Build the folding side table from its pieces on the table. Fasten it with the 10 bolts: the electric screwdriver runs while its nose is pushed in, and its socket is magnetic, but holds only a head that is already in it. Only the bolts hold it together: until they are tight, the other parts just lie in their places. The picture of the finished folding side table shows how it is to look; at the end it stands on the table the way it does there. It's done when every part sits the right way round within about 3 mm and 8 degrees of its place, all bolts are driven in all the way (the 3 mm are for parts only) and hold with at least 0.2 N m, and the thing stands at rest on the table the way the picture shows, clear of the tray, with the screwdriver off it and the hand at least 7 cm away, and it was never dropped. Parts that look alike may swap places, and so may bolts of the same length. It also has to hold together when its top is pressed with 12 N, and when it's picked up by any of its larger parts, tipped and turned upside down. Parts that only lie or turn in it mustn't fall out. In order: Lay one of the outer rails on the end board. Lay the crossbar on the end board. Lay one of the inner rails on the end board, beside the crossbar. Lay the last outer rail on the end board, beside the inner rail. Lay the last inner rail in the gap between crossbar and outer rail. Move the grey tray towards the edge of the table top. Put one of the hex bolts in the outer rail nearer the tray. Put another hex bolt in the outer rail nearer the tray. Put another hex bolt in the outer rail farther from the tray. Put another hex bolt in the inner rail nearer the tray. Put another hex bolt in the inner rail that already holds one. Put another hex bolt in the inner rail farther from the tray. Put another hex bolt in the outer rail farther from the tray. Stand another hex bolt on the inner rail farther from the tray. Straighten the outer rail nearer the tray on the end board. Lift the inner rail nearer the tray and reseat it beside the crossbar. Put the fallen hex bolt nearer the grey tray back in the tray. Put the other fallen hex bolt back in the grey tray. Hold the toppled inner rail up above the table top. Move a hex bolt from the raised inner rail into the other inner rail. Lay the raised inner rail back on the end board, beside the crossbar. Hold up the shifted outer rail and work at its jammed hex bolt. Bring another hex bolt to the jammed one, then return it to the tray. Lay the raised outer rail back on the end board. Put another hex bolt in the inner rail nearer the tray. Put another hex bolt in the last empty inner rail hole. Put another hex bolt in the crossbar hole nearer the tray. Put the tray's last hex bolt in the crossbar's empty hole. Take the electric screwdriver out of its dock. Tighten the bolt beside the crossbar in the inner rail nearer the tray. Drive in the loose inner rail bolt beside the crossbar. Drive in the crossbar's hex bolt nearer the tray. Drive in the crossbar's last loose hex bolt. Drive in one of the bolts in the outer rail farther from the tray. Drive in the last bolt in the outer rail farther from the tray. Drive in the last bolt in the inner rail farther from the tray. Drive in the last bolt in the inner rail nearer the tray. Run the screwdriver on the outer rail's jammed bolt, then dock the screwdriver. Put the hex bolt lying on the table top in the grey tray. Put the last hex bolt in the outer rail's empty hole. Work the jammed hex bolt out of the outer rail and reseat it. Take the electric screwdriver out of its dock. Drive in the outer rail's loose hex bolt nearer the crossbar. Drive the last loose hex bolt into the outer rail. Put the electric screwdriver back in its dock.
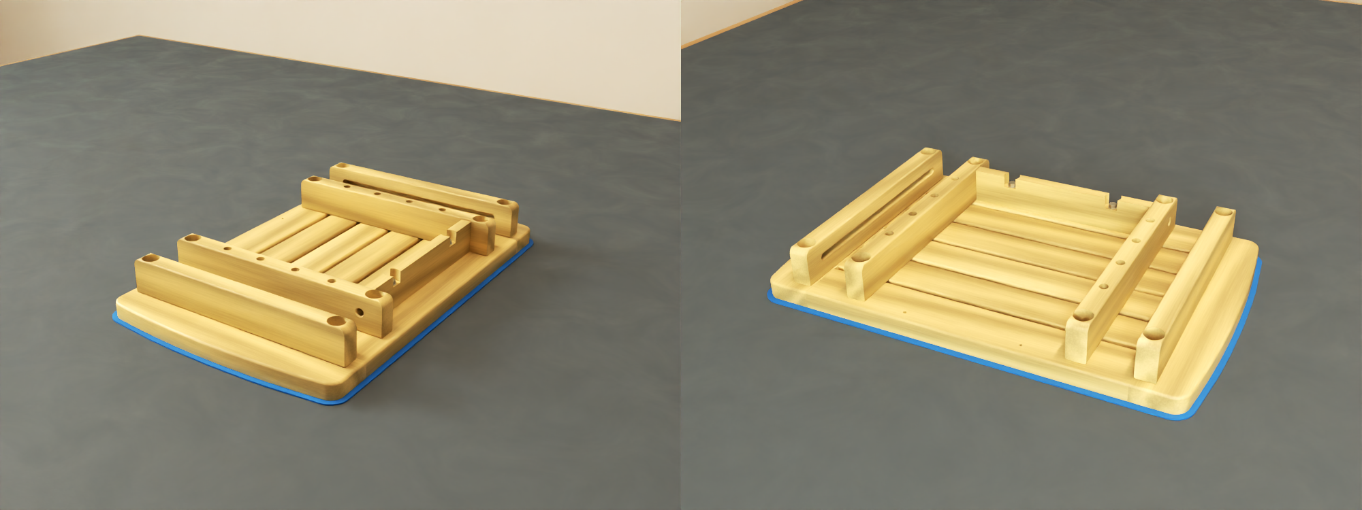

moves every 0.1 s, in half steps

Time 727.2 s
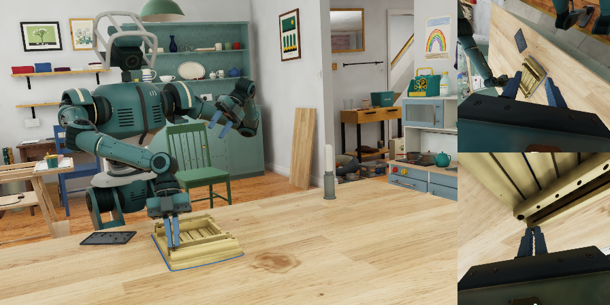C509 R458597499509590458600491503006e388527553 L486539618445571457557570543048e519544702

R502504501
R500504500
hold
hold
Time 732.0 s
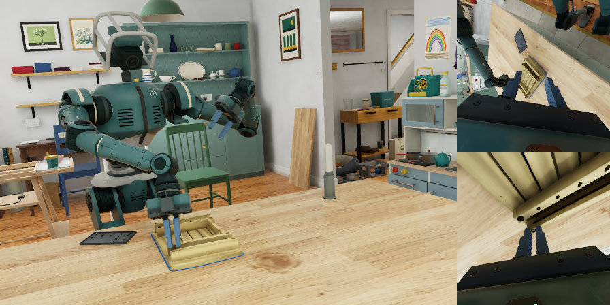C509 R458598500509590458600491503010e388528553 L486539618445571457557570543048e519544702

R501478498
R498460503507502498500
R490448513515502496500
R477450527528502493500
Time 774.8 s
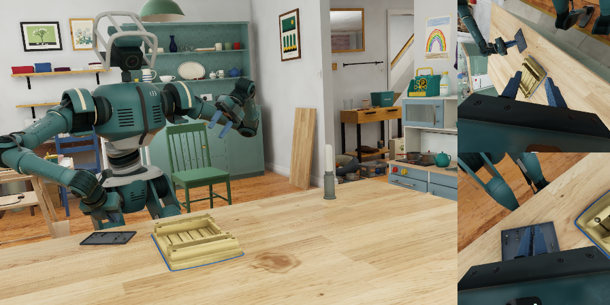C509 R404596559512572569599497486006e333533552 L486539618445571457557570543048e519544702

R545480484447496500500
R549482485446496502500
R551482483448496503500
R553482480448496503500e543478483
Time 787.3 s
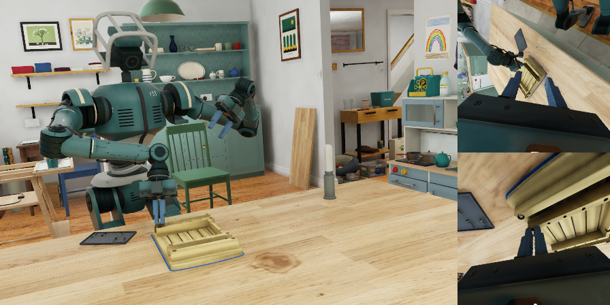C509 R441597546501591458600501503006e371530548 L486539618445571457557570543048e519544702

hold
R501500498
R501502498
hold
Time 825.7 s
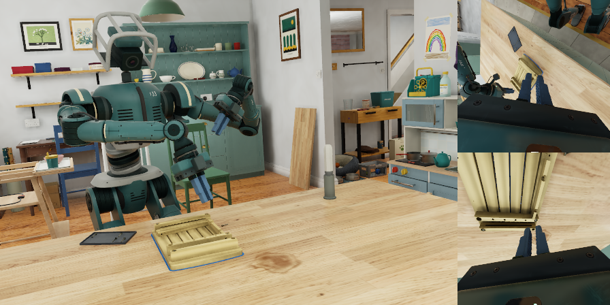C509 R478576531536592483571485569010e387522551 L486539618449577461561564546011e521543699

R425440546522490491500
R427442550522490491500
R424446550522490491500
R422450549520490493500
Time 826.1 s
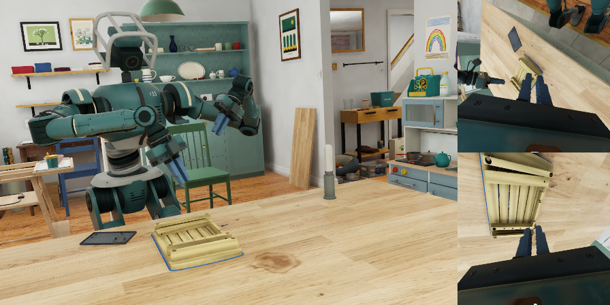C509 R462564541542591499564471571010e367520546 L486539618449577460561564546011e521543699

R421450551520490493500
R423450552522490491500
R422450554522490491500
R422452554523490493500
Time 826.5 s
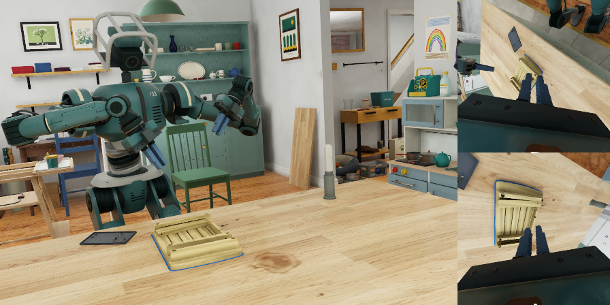C509 R445553552547587515557457569010e348519546 L486539618449577460561564546011e521543699

R420452552523490493500
R418452551522490491500e415488523
R421454551522490491500
R425460549519490492500
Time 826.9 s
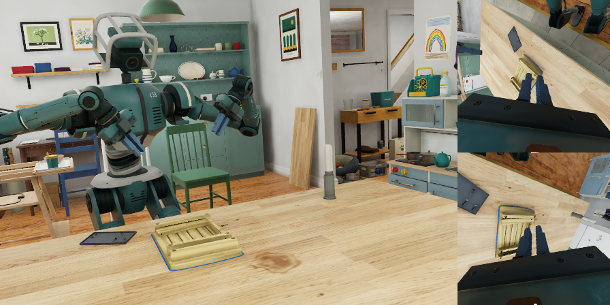C509 R428543562551580531550443565010e329517550 L486539618449577461561564546011e521543698

R440470540515492494500
R458480526512496497500
R478488513508498499500
R491496506
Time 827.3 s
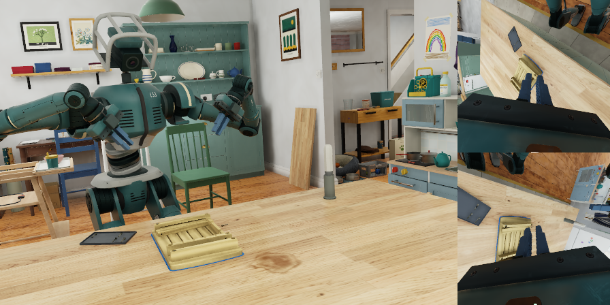C509 R420539567552577538547437563010e320516555 L486539618449577460561564546011e521543698

hold
hold
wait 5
B500500499
B499502495
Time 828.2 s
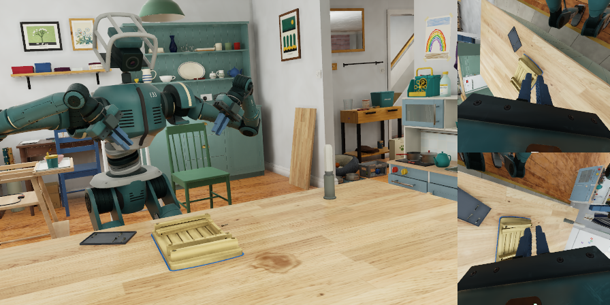C509 R420540567552577538547437562010e319516555 L486539617449577461561564546011e521543698

B498504488
B497507479
B496510471
B495513463
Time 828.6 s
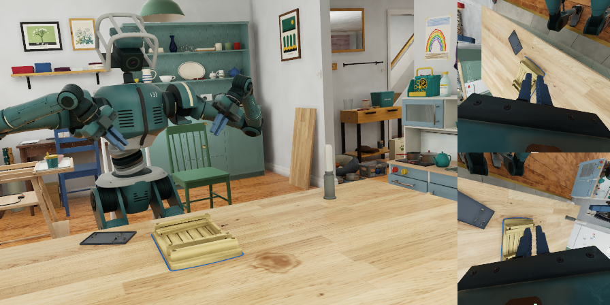C509 R414540569554577534551437559010e315516562 L485539614447577464564564542011e524543694

B495515456
B494518449
B493520443
B492522437
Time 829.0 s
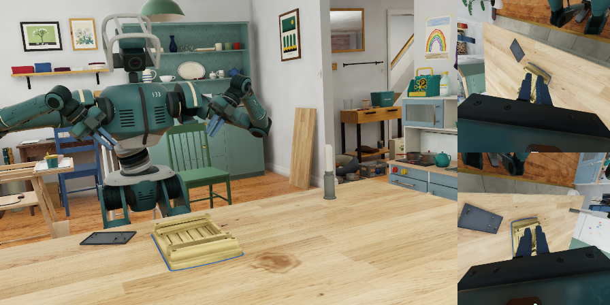C509 R404540574559577525560437550010e304516582 L480539608442577473570564531011e531543681

B492523432
B492525428
B491526424
B491527421
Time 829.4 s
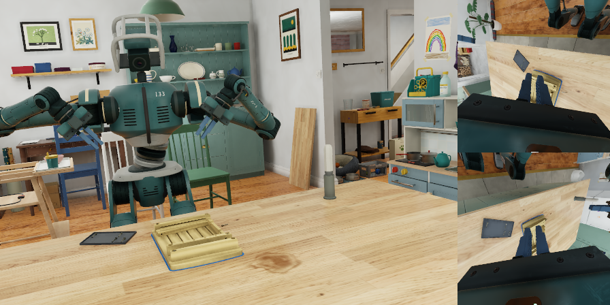C509 R390540584563577512569437536010e295516613 L472539600437577487575564515011e538543661

B491528418
B491529418
B490529417
B490529417
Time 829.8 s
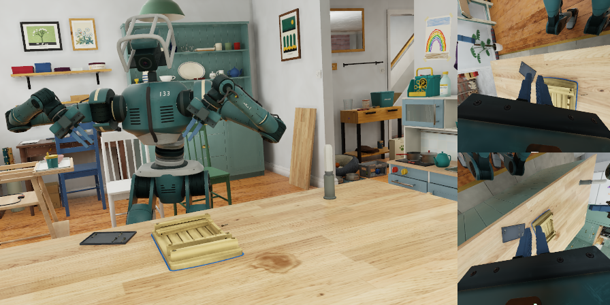C509 R377540599564577495576437517010e293516650 L461539594436577503577564496011e540543636

B491529418
B491528419
B491527421
B491526425
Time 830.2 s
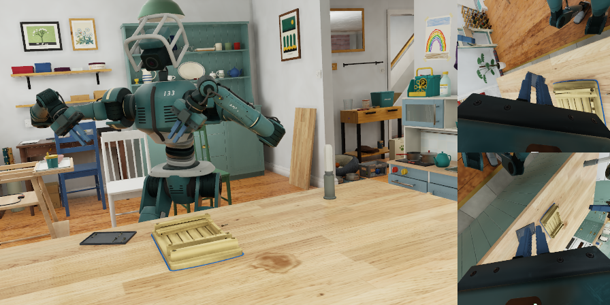C509 R369540615561577480578437499010e299516686 L449539591438577518573564478011e536543613

B492525429
B492523434
B493521439
B493519445
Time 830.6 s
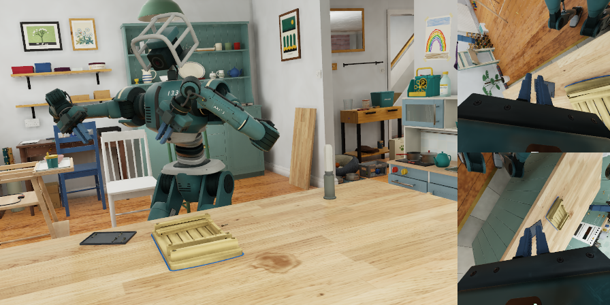C509 R366539630556577469576437484010e312516713 L439539590443577530568564464011e528543594

B494516451
B495514458
B496512465
L500500500 B496509473
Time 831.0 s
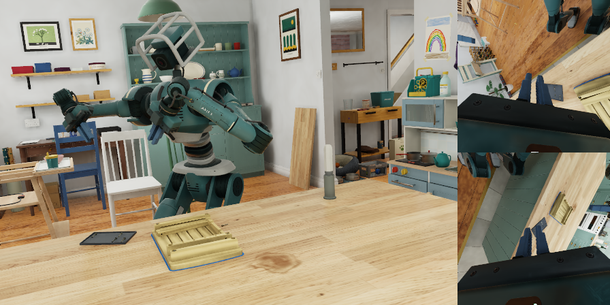C509 R365540638552577463574437475010e322516730 L434539591447577536563564457011e521543583

B497506481
B498504489
hold
hold
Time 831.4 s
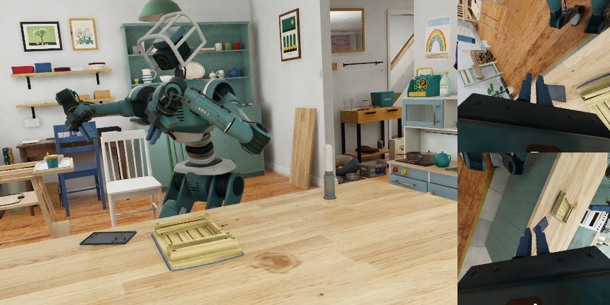C509 R365540641551577461573437473010e326516734 L432539591448577538562564454011e519543580

hold
hold
hold
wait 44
L498504499494504501500
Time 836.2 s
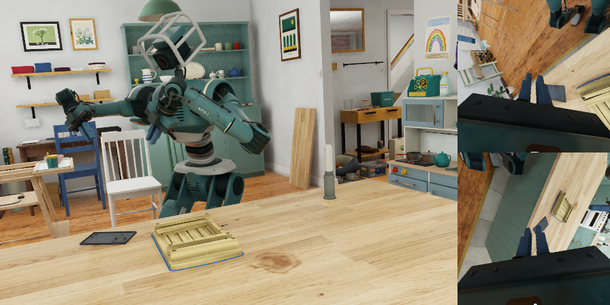C509 R365540641551577461573437473010e326516734 L432539591448577538562564454011e519543580

L494510495486508505500
L489520492474514508500
L486528489463522509500
L483532489457528510500
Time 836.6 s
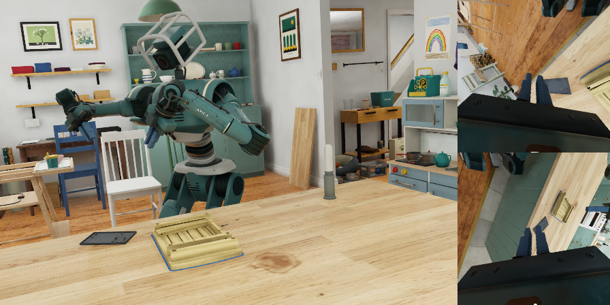C509 R365540641551577461573437473010e326516734 L430542590448580531555559441011e518544580

L483536489453530509500
L484536488452530507500
L487536488452532504500
L487536488452532501500
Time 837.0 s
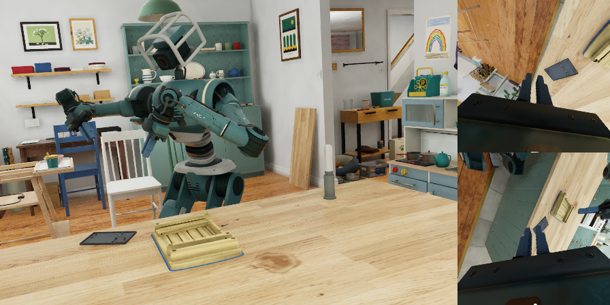C509 R365540641551577461573437473010e326516734 L426551587449585512532532411011e517545581

L484534488452532501500
L482534487454532498500
L485534486454532495500
L485534486453532492500
